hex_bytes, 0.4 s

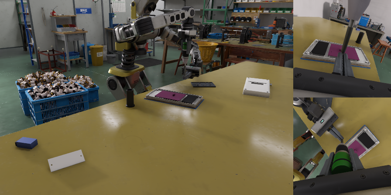R 225 239 1360, 1 100 -1, 47 -1 -88, 37. L 230 396 1368, -53 18 -83, -84 0 54, 2. Base. Camera 490, 0 36 93, 100 0 0

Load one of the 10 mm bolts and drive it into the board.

80C7F6854800800800C11800800800800800800FF3800800800
